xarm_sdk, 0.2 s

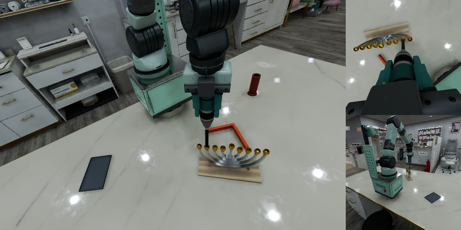R 406 -57 1051, 0 0 -100, -68 -73 0, 37. Camera 637 -253 1330, -67 29 -68, 51 84 -15
arm.set_servo_cartesian([405.8, -57.3, 1051.1, 179.9, 0.0, -43.0])
arm.set_gripper_position(337)

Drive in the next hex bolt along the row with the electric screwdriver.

arm.set_servo_cartesian([405.8, -57.2, 1051.1, 179.9, 0.0, -43.0])
arm.set_gripper_position(189)
